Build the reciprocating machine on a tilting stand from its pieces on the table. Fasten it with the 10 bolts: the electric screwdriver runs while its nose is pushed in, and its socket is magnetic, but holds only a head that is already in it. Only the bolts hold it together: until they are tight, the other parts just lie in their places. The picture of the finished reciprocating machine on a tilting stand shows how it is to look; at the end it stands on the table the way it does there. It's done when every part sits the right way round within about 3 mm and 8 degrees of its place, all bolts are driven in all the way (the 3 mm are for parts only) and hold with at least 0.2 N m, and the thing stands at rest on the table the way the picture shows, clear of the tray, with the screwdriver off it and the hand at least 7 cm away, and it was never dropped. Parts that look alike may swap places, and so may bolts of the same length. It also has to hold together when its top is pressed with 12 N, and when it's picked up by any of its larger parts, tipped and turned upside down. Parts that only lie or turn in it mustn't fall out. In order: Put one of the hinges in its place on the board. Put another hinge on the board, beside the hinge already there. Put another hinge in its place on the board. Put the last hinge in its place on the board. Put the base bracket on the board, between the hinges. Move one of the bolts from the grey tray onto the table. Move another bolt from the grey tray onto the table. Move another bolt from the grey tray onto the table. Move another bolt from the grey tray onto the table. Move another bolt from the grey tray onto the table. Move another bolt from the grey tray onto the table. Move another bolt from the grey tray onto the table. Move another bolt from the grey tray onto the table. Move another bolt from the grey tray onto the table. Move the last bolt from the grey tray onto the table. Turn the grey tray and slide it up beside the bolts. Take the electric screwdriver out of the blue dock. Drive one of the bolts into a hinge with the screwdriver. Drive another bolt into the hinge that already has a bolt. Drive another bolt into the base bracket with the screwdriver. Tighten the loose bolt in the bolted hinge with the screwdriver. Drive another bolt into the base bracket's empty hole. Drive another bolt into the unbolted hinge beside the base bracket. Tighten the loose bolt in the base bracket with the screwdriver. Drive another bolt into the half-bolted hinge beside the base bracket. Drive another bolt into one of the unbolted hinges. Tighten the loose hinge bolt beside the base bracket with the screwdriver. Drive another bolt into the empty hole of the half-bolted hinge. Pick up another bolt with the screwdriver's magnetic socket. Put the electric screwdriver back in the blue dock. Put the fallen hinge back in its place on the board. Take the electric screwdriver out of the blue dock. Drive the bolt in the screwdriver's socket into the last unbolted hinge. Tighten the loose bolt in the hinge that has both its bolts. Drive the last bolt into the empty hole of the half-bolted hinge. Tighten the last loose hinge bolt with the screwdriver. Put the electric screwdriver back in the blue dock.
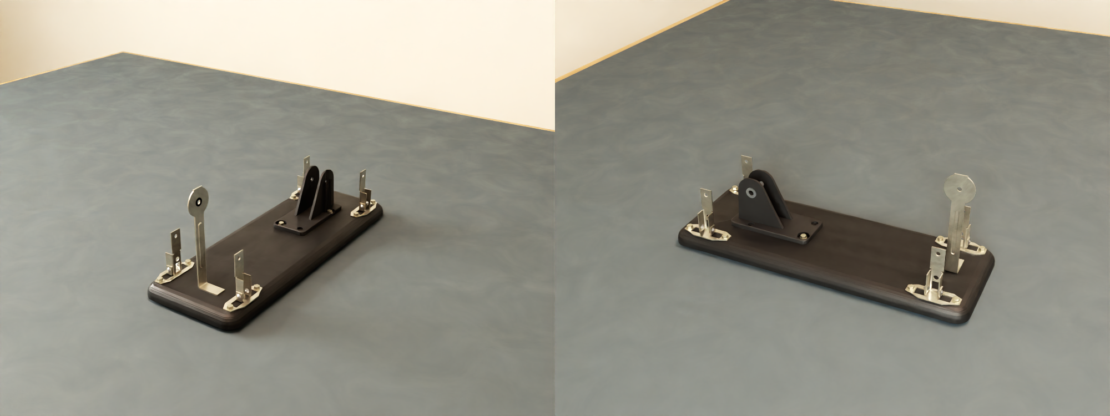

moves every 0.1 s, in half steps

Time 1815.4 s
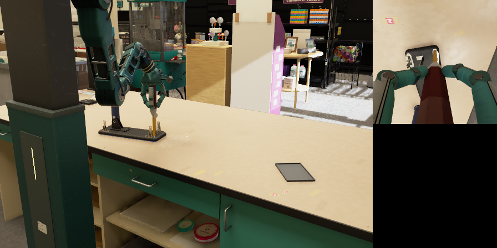C517 R465594640500600501410500455025t500479652i518511652m483510652e433567576

R499504497t498520490i470495484
Rt498520490i470495484
R500498500t498520490i470495485
Rt498520490i470495485
Rt498520490i470495485
Rt498520490i470495484
Rt498520490i470495484
Rt498520490i470495484
Rt498520490i470495484
Rt498520490i470495484
Rt498520490i470495484
R502498501t498520490i470495484
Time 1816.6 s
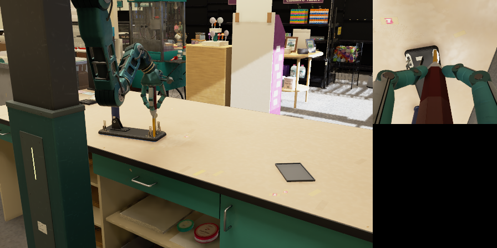C517 R465595640500600501410500455025t500479652i518511652m483510652e433568575

R503496503t498520490i470495484
Rt498520490i470495484
Rt498520490i470495484
R501500498t498520490i470495484
R501502498t498520490i470495484
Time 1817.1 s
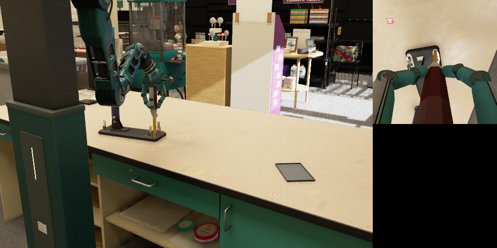C517 R465595640500600501410500455025t500479652i518511652m483510652e433567576

R500504500t498520490i470495484
R500506500t498520490i470495484
Rt498520490i470495485
Rt498520490i470495485
Rt498520490i470495485
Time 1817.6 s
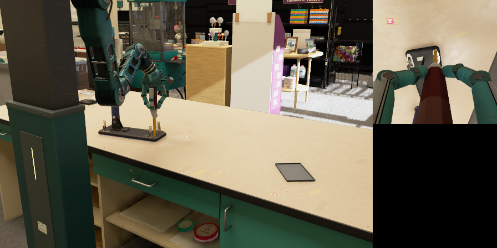C517 R465595640500600501410500456025t500479652i518511651m483510652e433567576

Rt498520490i470495485
Rt498520490i470495485
Rt498520490i470495485
Rt498520490i470495485
Rt498520490i470495485
Rt498520490i470495485
Rt498520490i470495485
Rt498520490i470495485
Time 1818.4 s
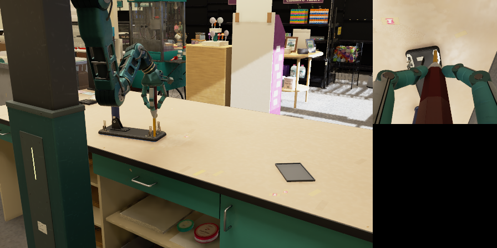C517 R465595640500600501410500456025t500479652i518511651m483510652e433567576

R501506498t498520490i470495485
R499508497t498520490i470495485
R498510499t498520490i470495485
Rt498520490i470495485
R500508500t498520490i470495485
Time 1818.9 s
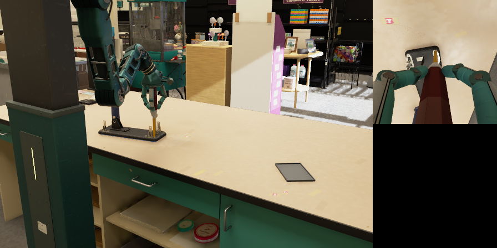C517 R465596640500600501410500456025t500479652i518511651m483510652e433567575

Rt498520490i470495485
Rt498520490i470495485
R502506501t498520490i470495485
Rt498520490i470495485
R500506500t498520490i470495485
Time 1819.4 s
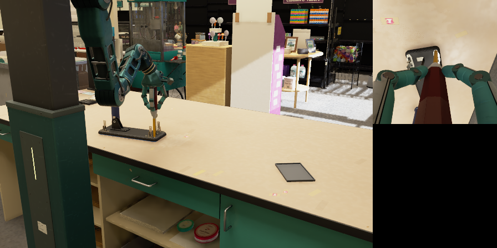C517 R465596640500600501410500456025t500479652i518511651m483510652e433567575

R498506499t498520490i470495485
Rt498520490i470495485
Rt498520490i470495485m532482477
R499504497t498520490i470495485
Rt498520490i470495485
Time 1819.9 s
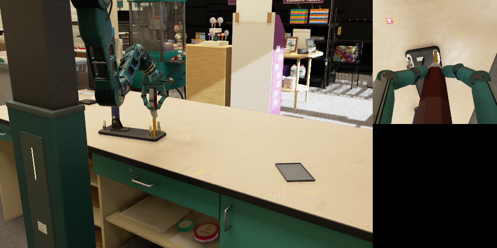C517 R465596640500600501410500456025t500479652i518511651m483510652e433567575

R501506498t498520490i470495485
Rt498520490i470495485
Rt498520490i470495485
R500502500t498520490i470495485
R500500500t498520490i470495485
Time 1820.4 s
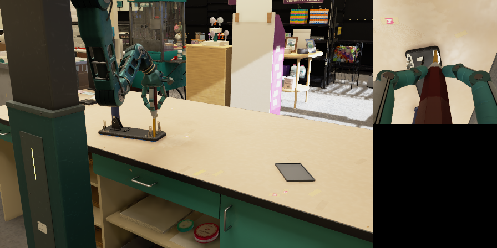C517 R465596640500600501410500456025t500479652i518511651m483510652e433567575

R500500500t498520490i470495485
R501500498t498521490i470495485
R501500498t498521490i470495485
Rt498521490i470495485
R500500500t498521490i470495485
Rt498521489i470495484
Rt498521489i470495484
Rt498521489i470495484
Rt498521490i470495485
Rt498521490i470495485
Rt498521490i470495485
Rt498521489i470495484
Rt498521489i470495484
Rt498521489i470495484
Rt498521489i470495484
Rt498521489i470495484
Rt498521489i470495484
Rt498521489i470495484
Rt498521489i470495484
Rt498521489i470495484
Rt498521489i470495484
Rt498521489i470495484
Rt498521489i470495484
Rt498521489i470495484
Rt498521489i470495484
Rt498521489i470495484
Rt498521489i470495484
Rt498521489i470495484
Rt498521489i470495484
Rt498521489i470495484
Rt498521489i470495484
Rt498521489i470495484
Rt498521489i470495484
Rt498521489i470495484
Rt498521489i470495484
Rt498521489i470495484
Rt498521489i470495484
Rt498521489i470495484
Rt498521489i470495484
Rt498521489i470495484
Rt498521489i470495484
Rt498521489i470495484
Rt498521489i470495484
Rt498521489i470495484
Rt498521489i470495484
R500502500t498521489i470495484
R500506500t498521489i470495484
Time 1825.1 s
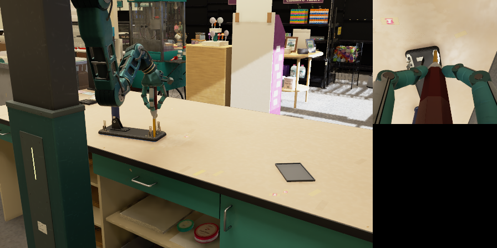C517 R465596640500600501410500455025t500479652i518511651m483510652e433567575

R501510498t498521489i470495484
R501510498t498521489i470495484
Rt498521489i470495484
R500508500t498521489i470495484
Rt498521489i470495484
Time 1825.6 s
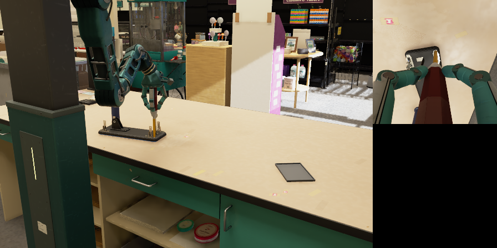C517 R465596640500600501410500455025t500479652i518511651m483510652e433568575

R498508499t498521489i470495484
R498510499t498521489i470495484
Rt498521489i470495484
R501510498t498521489i470495484
Rt498521489i470495484
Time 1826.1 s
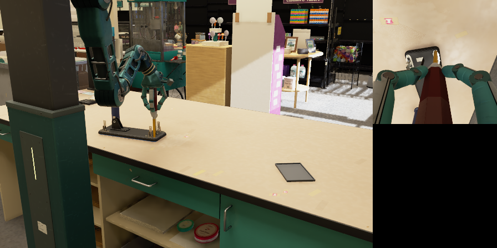C517 R465597640500600501410500456025t500479652i518511651m483510652e433568575

Rt498521489i470495484
Rt498521489i470495484
Rt498521489i470495484
Rt498521489i470495484
Rt498521489i470495484
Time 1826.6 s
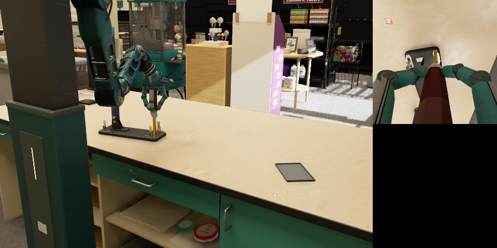C517 R465597640500600501410500455025t500479652i518511651m483510652e433568575

Rt498521489i470495484
Rt498521489i470495484
Rt498521489i470495484
Rt498521489i470495484
Rt498521489i470495484
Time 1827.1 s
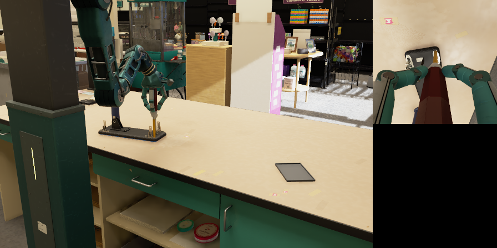C517 R465597640500600501410500455025t500479652i518511651m483510652e433568575

Rt498521489i470495484
Rt498521489i470495484
Rt498521489i470495484
Rt498521489i469495484m531482478
Rt498523488i471495485
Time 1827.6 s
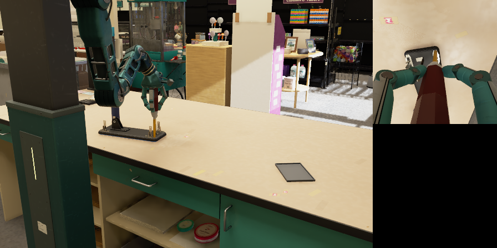C517 R465597640500600501411500455024t500477652i518510651m486508651e433568575

Rt498524488i471495485m530482477
Rt498524488i471495485
Rt498524488i471495485m530483478
Rt498524488i471495485m529483479
Rt498524488i471495485
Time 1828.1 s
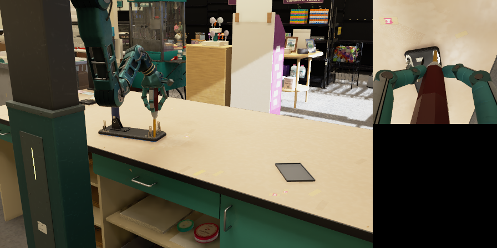C517 R465597640500600501410500455024t500477652i518510651m486508651e433568575

Rt498524488i471495486
Rt498524487i471494485
Rt498525487i471494485m529482478
Rt498525487i471494485m529483479
R500506500t498525488i471494486m529482479
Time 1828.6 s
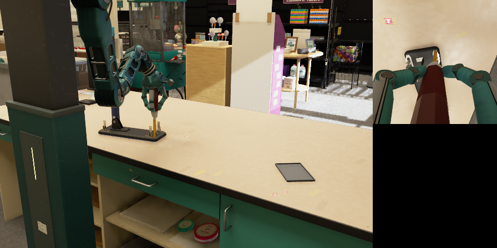C517 R465597640500600501410500456024t500477652i518510651m486508651e433568575

R500494500t499525487i471494485m528482479
R500478500t499525487i471494485m529482479
R500468500t499525487i471494485m529482478
R500460500t499525487i471494485m530482477
R499472497t499525487i471494485m529482478
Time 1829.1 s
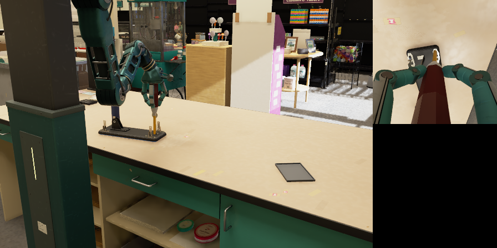C517 R465591640500600501410500456024t500476652i518511651m486508651e433567577

Rt499526487i471493485m529482478
Rt499526487i471493485m529482478
Rt499526487i471493485m529482478
Rt499526487i471493485m529482478
Rt499526486i472493485m529482478
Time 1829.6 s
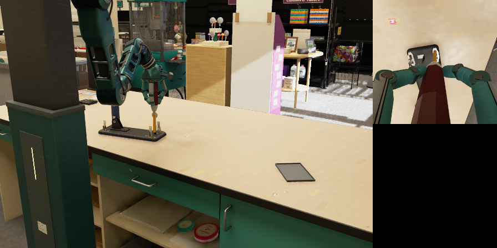C517 R465590640500600501410500455024t500476652i518511651m486508651e433567578

Rt499526486i472493485m529482478
Rt499526486i472493485m529481478
Rt499526486i472493485m529481478
Rt499526486i472493485m528481478
Rt499527486i472492485m528482479
Rt499527486i472492485m528481479
Rt499527486i472492485m528481479
Rt499527486i472492485m528481479
Rt499527486i472492485m528481478
Rt499527485i472492485m528481478
Rt499527485i472492485m528481478
Rt499527486i472492485m528481479
Rt499527485i472491485m528481479
Rt499527485i472491485m528481479
Rt499528485i472491485m528481479
Rt499528485i472491485m528481479
Rt499528485i472491485m528481479
Rt499528485i472491485m527481479
Rt499528485i473491485m527481479
Rt499528485i473491485m527480479
Rt499528485i473490485m528480479
Rt499528485i473490485m527480479
Rt499528485i473490485m527480479
Rt499528484i473490484m527480479
Rt499528484i473490485m527480479
Rt499528484i473490485m527480479
Rt499528484i473490484m527480479
Rt499528484i473490484m527480479
Rt499528484i473489484m526480479
Rt499528484i473489484m526480479
Rt499528484i473489484m526480479
Rt499529484i473489484m526480479
Rt499529484i473489484m526480479
Rt499529484i473489484m526480479
Rt499529484i473489485m526480480
Rt499529484i473489485m526480480
Rt499529484i473489485m526480480
Rt499529484i473488484m526480479
Rt499529484i473488485m526480480
Rt499529484i474488485m526480480
Rt499529484i474488484m526479480
Rt499529484i474488484m526479480
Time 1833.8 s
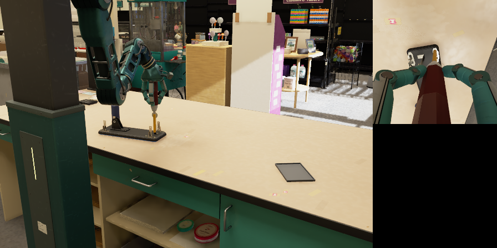C517 R465590640500600501410500455024t500477652i518511652m486508652e433567578

Rt499529484i474488484m526479479
Rt499529484i474488484m526479479
Rt499529484i474488484m526479479
Rt499529484i474487484m526479479
Rt499529484i474487484m526479479
Rt499529484i474487484m526479479
Rt499529484i474487484m526479479
Rt499529484i474487485m526479480
Rt499529484i474487484m525479480
Rt499529484i474487484m525479480
Rt499529484i474487484m525479480
Rt499529484i474486484m525479480
Rt499529484i474486484m525479480
Rt499529484i474486484m525479480
Rt499529484i475486484m525479480
Rt499529484m525479480
Rt499529483m525478480
Rt499529483m524478480
Rt499529483m524478480
R500494500t499529484m524478481
R500476500t499529484m524478481
